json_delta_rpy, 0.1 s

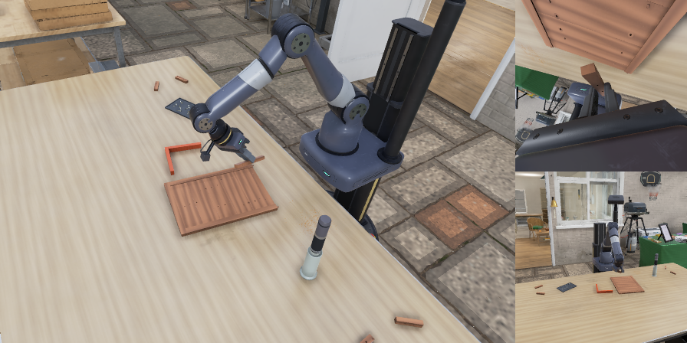R 432 -33 856, -62 24 -75, 21 -87 -45, 14. Base. Camera 955 715 1641, -44 -59 -68, -84 54 8

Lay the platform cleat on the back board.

{"arm": {"position": {"x": 5.9, "y": -13.1, "z": -5.4}, "rotation": {"roll": -6.1, "pitch": 2.2, "yaw": -4.5}, "grip": 0.00}}
